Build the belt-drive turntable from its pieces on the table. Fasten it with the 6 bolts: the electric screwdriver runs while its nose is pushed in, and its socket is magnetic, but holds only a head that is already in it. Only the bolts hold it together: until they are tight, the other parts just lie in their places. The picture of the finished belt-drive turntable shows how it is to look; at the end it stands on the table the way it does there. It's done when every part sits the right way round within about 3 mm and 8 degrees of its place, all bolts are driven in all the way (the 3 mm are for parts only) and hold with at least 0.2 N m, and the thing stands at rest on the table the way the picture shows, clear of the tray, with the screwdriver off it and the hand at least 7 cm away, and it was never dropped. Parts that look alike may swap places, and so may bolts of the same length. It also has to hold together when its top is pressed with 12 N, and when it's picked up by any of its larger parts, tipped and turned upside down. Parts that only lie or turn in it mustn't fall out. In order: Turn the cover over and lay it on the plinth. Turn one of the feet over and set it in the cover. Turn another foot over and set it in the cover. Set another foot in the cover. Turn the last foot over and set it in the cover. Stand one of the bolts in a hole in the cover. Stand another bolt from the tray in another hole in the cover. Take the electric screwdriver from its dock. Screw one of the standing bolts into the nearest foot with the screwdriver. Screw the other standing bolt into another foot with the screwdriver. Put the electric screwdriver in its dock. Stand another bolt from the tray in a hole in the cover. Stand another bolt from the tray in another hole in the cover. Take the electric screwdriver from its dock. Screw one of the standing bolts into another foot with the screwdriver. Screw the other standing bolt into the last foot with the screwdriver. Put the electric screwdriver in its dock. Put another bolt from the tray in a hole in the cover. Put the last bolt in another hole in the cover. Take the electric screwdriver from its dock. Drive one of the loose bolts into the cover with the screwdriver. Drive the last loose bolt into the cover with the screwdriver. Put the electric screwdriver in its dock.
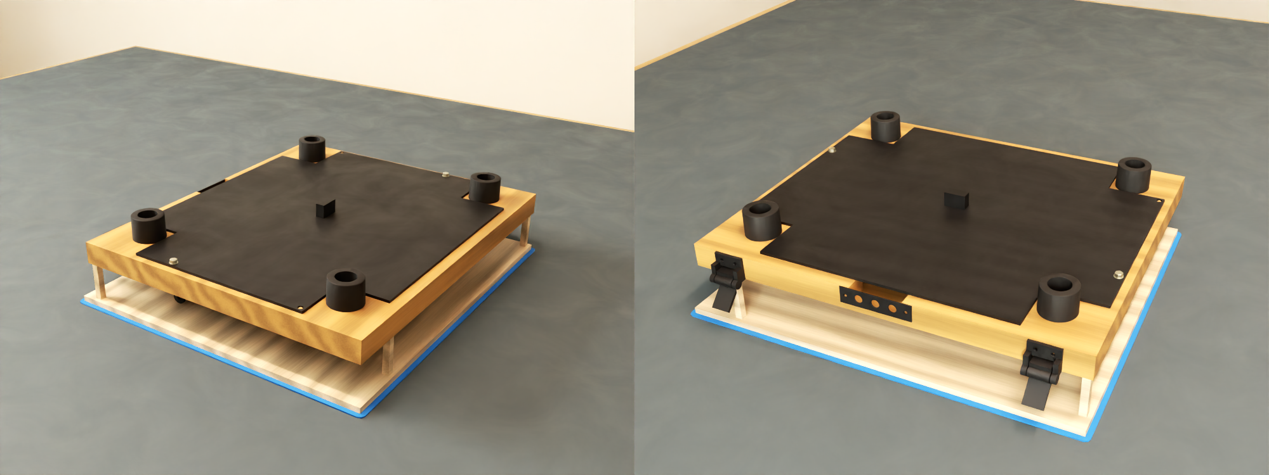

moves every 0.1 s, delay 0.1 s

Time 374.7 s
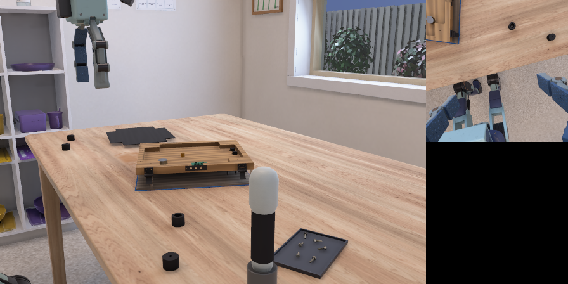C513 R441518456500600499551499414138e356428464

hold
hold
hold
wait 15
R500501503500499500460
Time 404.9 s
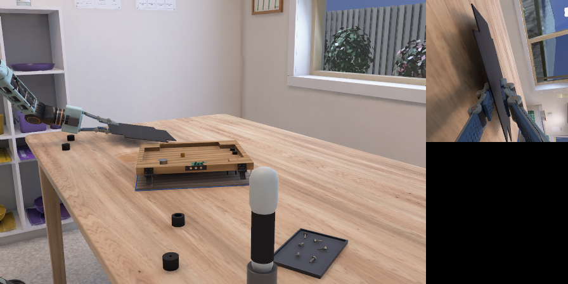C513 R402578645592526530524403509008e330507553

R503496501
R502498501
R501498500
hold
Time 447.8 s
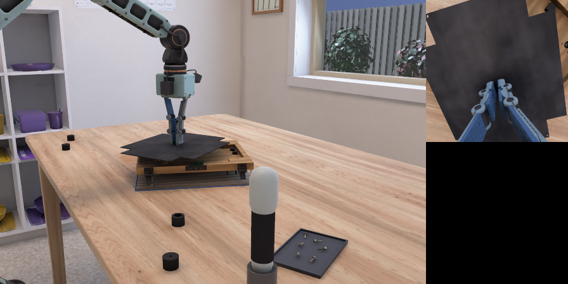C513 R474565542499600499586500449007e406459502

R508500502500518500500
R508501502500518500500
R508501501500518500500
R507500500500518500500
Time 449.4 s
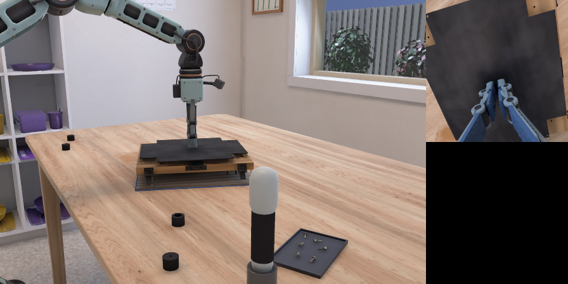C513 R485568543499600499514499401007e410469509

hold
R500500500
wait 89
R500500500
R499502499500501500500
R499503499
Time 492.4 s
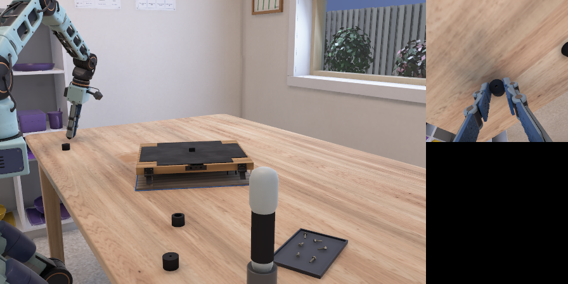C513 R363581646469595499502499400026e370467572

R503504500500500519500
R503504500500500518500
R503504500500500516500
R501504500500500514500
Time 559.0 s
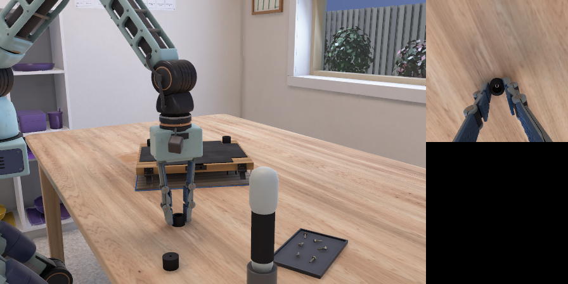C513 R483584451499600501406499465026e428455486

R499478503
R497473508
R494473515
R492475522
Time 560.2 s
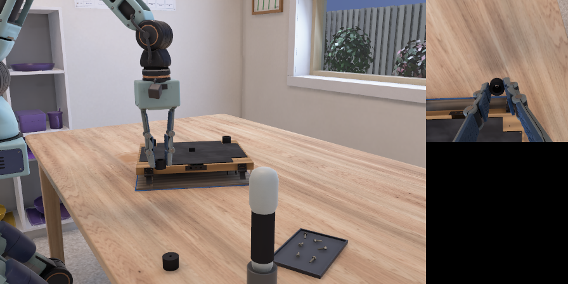C513 R469564489499600500406499465026e404437503

R484499543
R485500538
R487501532
R490502527
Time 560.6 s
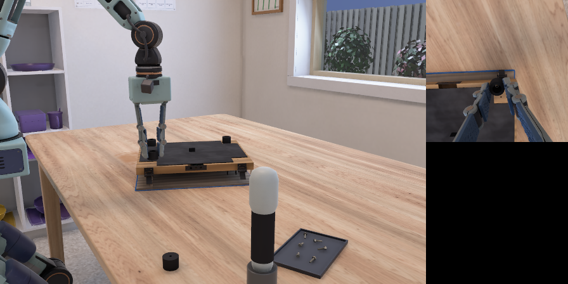C513 R462563507499600500406499465026e397435508

R493505520
R496509512
R498509506
hold
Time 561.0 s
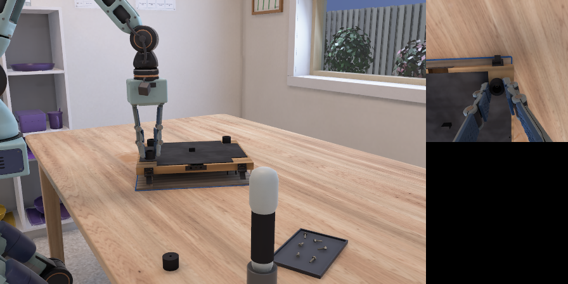C513 R459566514499600501406499465026e396435511

hold
R500500500
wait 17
R501501500
R501504500
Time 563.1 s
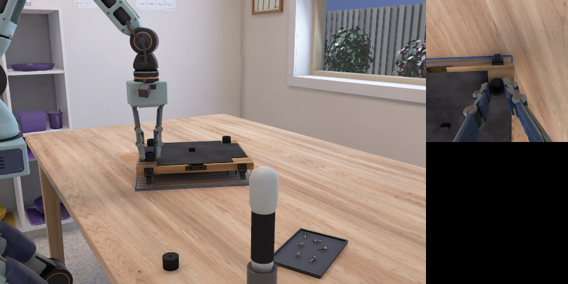C513 R459567515499600501406499465026e397435511

R501505500
hold
R500502500
R500503500
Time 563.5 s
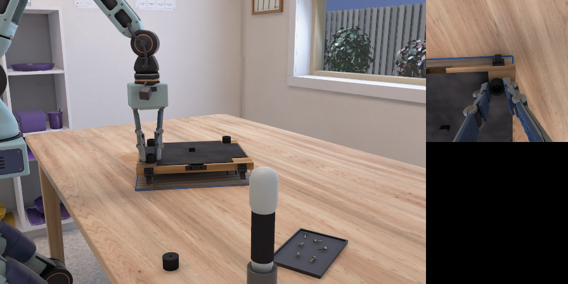C513 R460568515499600501406499465026e398435511

hold
hold
R500501500
hold
R500502500
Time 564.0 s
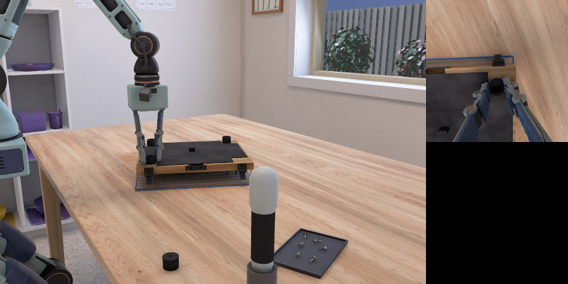C513 R459569515499600501406499465026e399436512

R500500500
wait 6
R500500500500500500514
R500500500500500500513
hold
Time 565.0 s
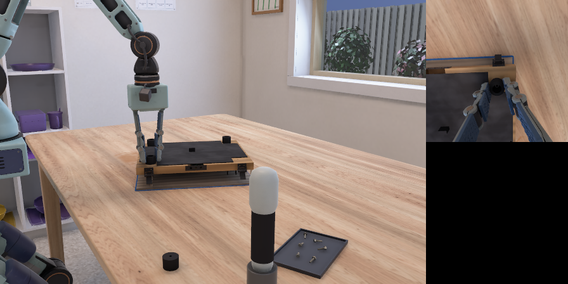C513 R459569515499600501406499465030e399436512

hold
hold
hold
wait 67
R500497500500500500506
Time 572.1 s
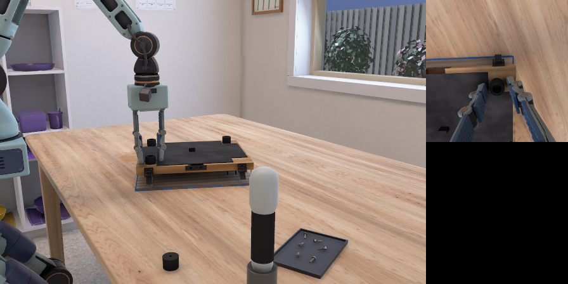C513 R459569515499600501406499465039e399436512

R500487499
R500478497499501500500
R500472492498502501497
R500471487498503501500
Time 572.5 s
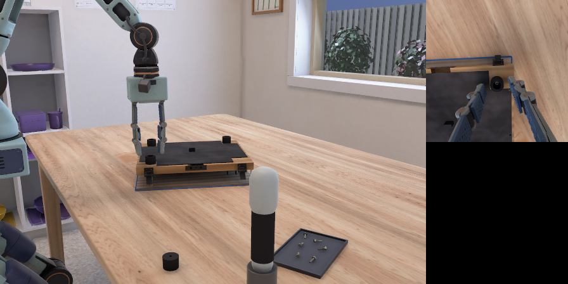C513 R459562514499600500406499466045e395434510

R499474480497505502500
R498479472494506503500
R498484464492508504500
R498488457491510504500
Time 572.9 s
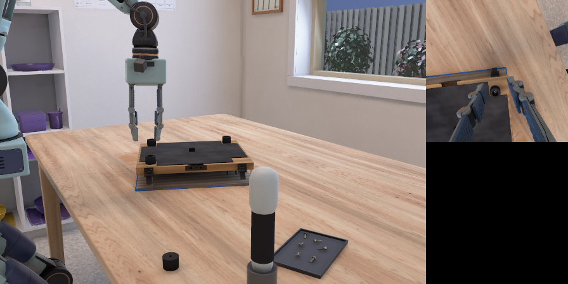C513 R459552503496600494404494473042e389432507

R496494452490511504500
R496499448489512504500
R500502446488512503500
R505503444488512503500
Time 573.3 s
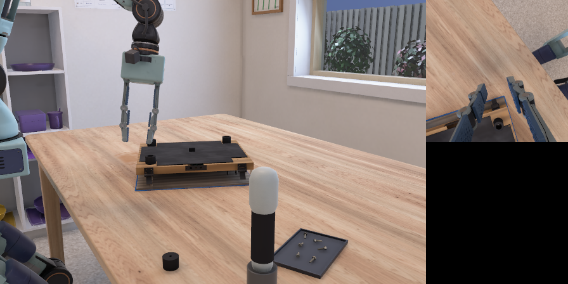C513 R458549482488597481401486492042e392432506

R509503445487512503500
R511502447487512502500
R515499448487511501500
R519497450487511500500
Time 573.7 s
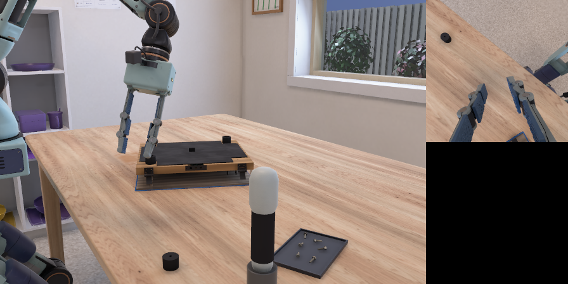C513 R462550458479592467402483513042e405438508

R521498451486511500500
R523501454486510500500
R525503453486510499500
R525505456487509499500
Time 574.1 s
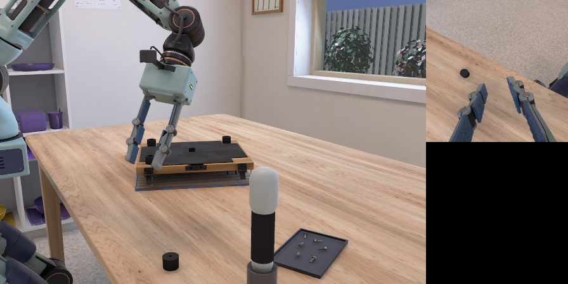C513 R471550437471584453406486533042e421449509

R525510459487508499500
R524516464489506498500
R520522471491505498500
R515527476492504498500
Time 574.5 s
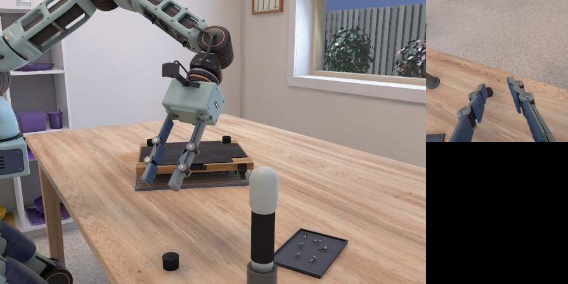C513 R481555419466575444411494546042e437465506

R510532483494502499500
R505533488496501499500
R504532494
R503527498
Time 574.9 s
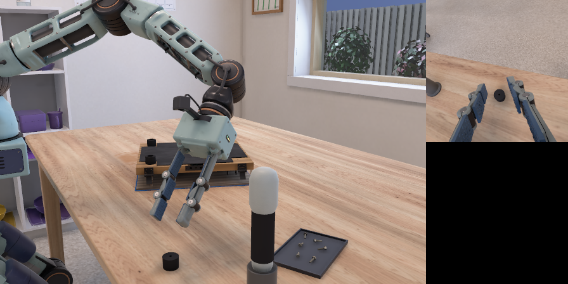C513 R485568412464571439413499550042e446479503

R502520500
R501513500
R501507500
hold
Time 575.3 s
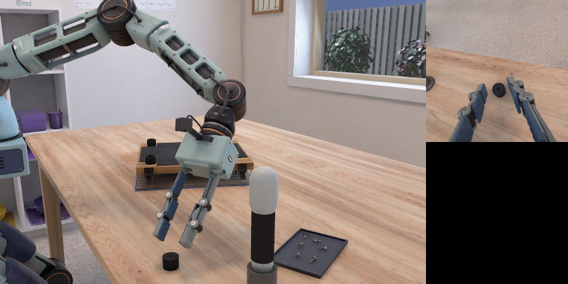C513 R486576412465571439413499549042e448485502

R500500500
hold
hold
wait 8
R500505500
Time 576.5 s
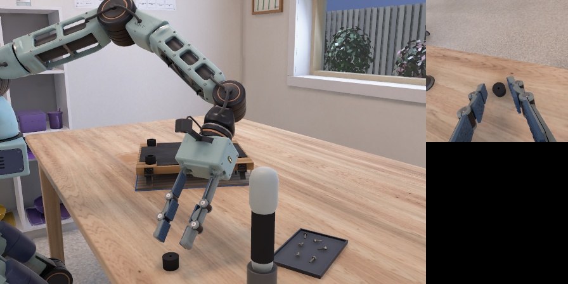C513 R486576412465571439413499549042e448485502

R500511499
R500515499
R499515498
R499511498
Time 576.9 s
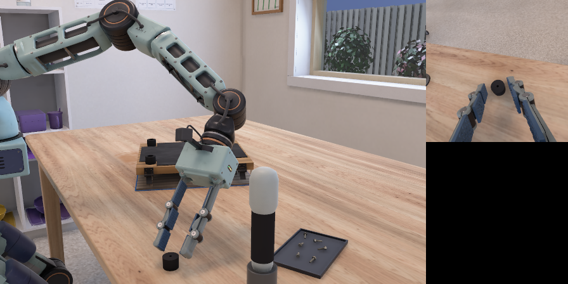C513 R486581412465571439413499549042e449488501

R499508498
R500505499
R500502500
hold
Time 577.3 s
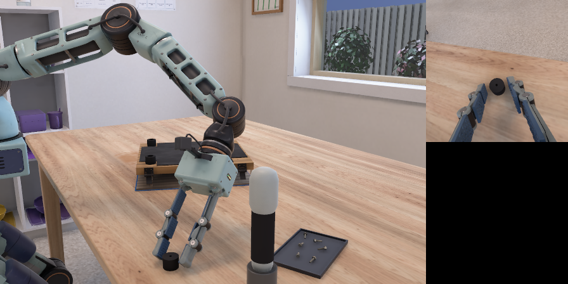C513 R485584411465571439413499549042e450490501

R500500500499500500460
R500500500499500500460
R500500500500500500460
R500500500500500500467
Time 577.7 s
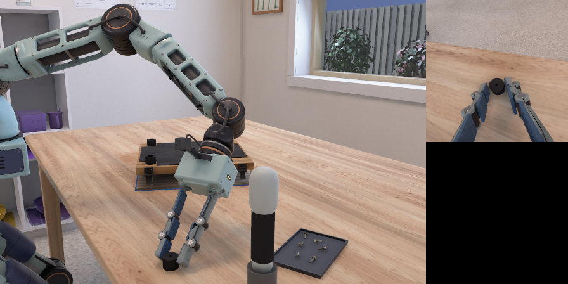C513 R485584411465571439413499549027e450491501

hold
hold
hold
hold
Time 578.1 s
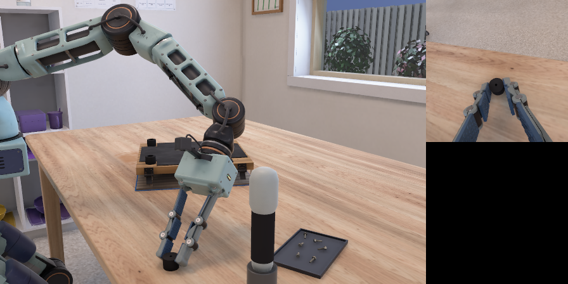C513 R485584411465571439413500549026e450491501

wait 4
R500500500501500499500
R500498500503500498500
R499496500505500497500e495485489
R498496499508501496500
R499496498510501494500
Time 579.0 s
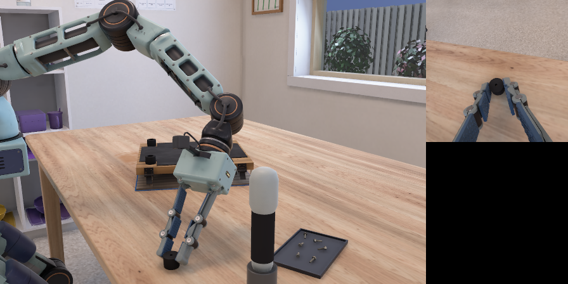C513 R485584411467574442413500549026e449487499

R499496498513500493500
R498497498515500492500
R499496497516500491500
R498496497516500491500
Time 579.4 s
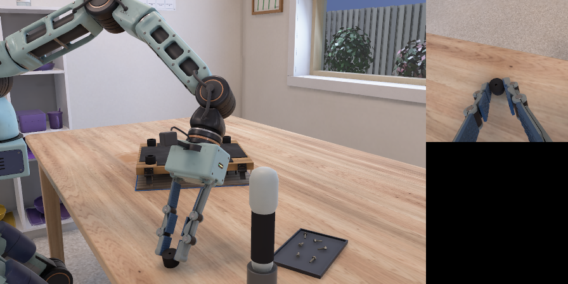C513 R485582410475586456413500550026e444477490

R499497498516500491500
R499499498516500491500
R499500497516500491500
R499500497516500491500
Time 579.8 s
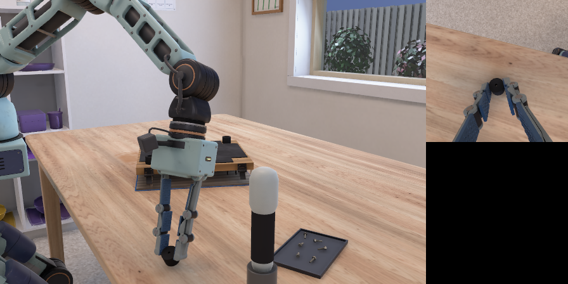C513 R484581409487597478413499549026e436469475

R499500497516500491500
R499500497516500490500
R498501497516500490500
R498501498516500491500
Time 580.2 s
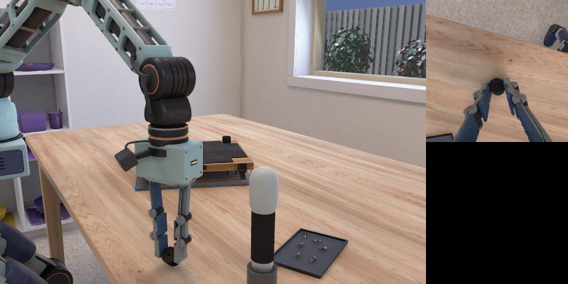C513 R483581408501600502413500549026e429467460

R498502498517500491500
R498501498516500491500
R498502497516500491500
R499503498516500491500
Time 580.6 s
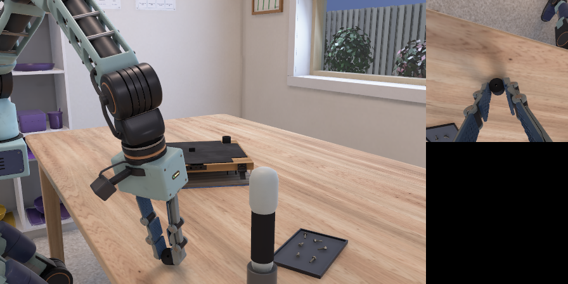C513 R482581406514596526413500549026e421471446

R499505498516501491500
R498505498515501491500
R498504498513500492500
R499504498512500493500
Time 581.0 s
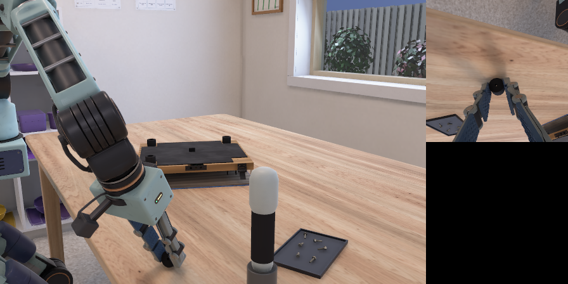C513 R482583406526584547413500549026e416480433

R500504499509500495500
R500504500507500496500
R501504500505500497500
R501504501504500498515
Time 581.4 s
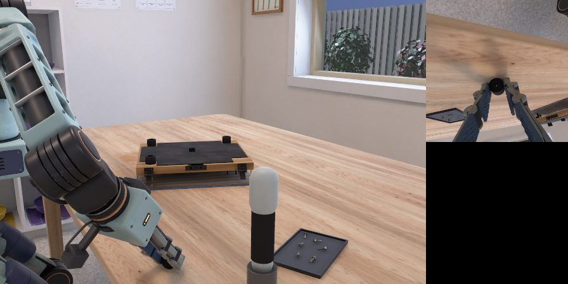C513 R481584405533573559413500549026e412490426

R501503501502500499506
hold
hold
hold
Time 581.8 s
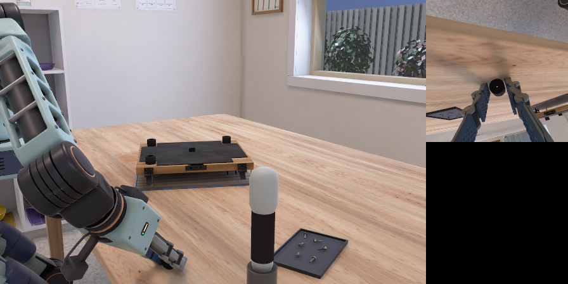C513 R482585405535570562413500549033e411493424

hold
hold
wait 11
R500500501499500501503
R500499501496500502500
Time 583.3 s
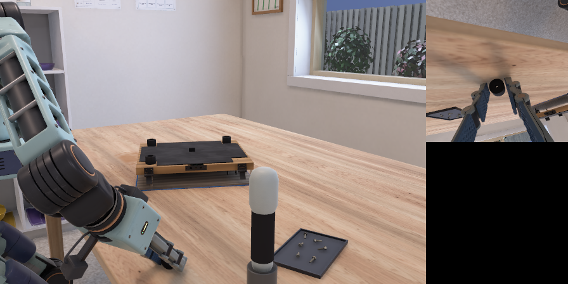C513 R482585405535570562413500549032e411493424

R501499501493500504500
R501498502491500505500
R502498502489500506500
R501498502486500508500
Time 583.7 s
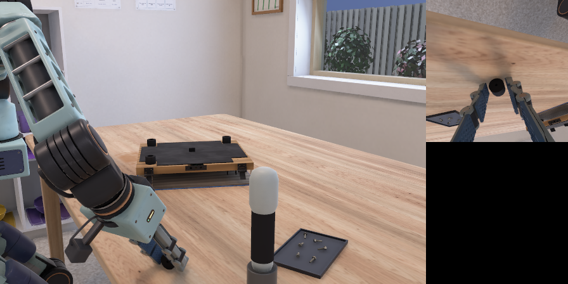C513 R482584405530579554413500549036e413486428

R501498502485500509500
R502498503484500509500
R502498503484500510500
R502498504484500510500
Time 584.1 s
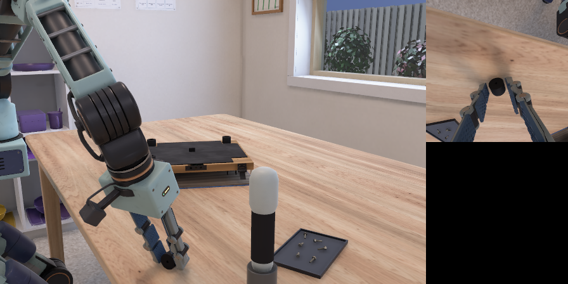C513 R483583407519592534413500549035e419475440

R501498503484500509500
R501498503484500509500
R501499503484500509500
R502501503484500510500
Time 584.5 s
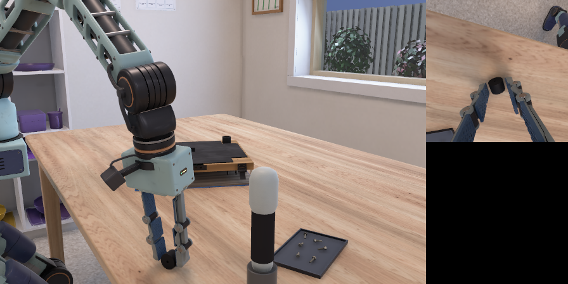C513 R483583408506599511413500550036e426468454

R502500503484500510500
R502500503484499510500
R502501503484499509500
R502502503484500509500e518509533
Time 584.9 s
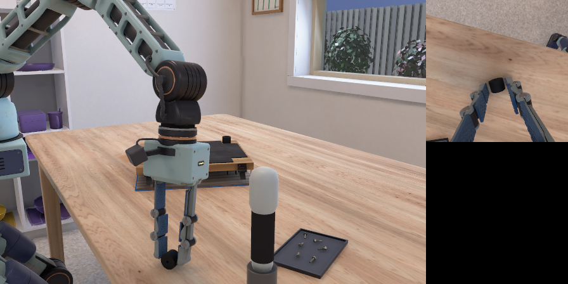C513 R484582409492599487413500549036e434468469

R502501503484500509500
R502501503484500509500
R501502504484500509500
R501501503485500509500
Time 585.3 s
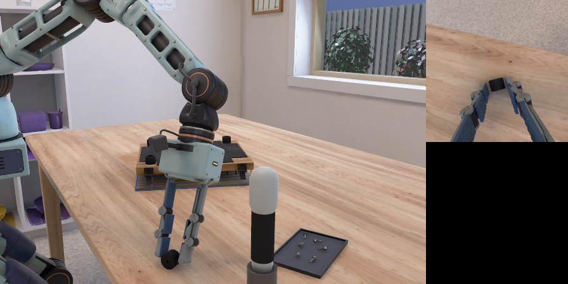C513 R485583411479591464413500549036e441473483

R501500502486500508500
R502501502487500507500
R501502502489500506500
R501502501491500505500
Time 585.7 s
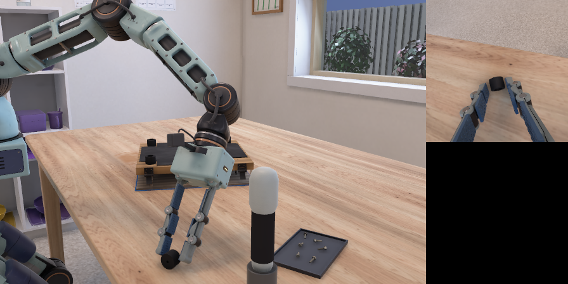C513 R486583412470579446413500549036e447483496

R500501500493500504500
R501501501495500503500
R500501501497500502500
R500501500
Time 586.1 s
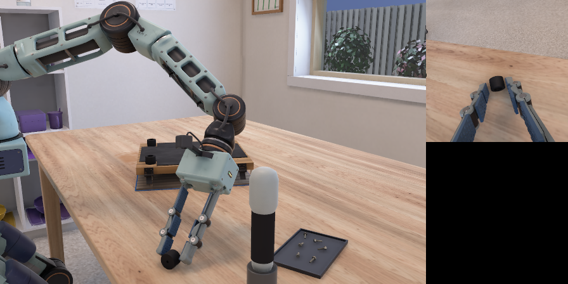C513 R486584412465572440413500550036e450489501

hold
R500500500500500500464
hold
hold
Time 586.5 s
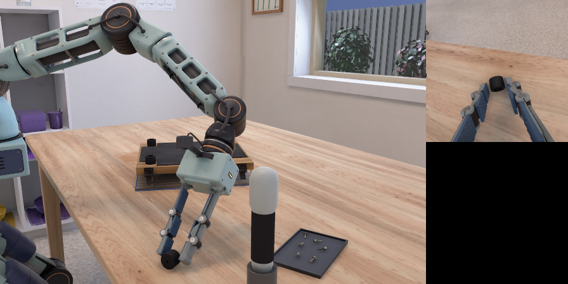C513 R486584412465571439413500549028e450490501

hold
hold
hold
hold
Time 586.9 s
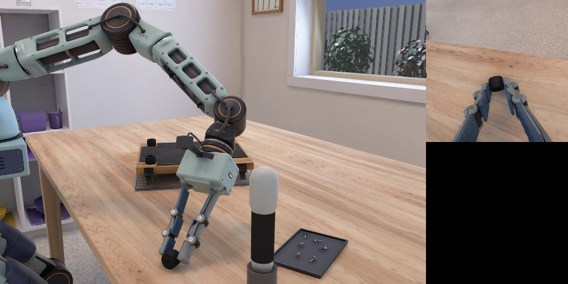C513 R486584412465571439413500549026e450490501

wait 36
R500499500
R501493502
R502485506502500499500
R504481514505500497500
R505482522508500496500
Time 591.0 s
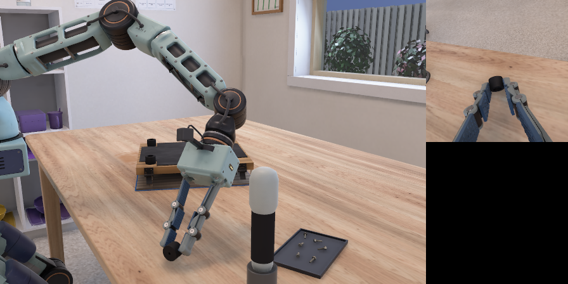C513 R487580414466573440413500549026e449488502

R507485531511501494500
R510486538514501493500
R511488542516500492500
R513490545517500491500
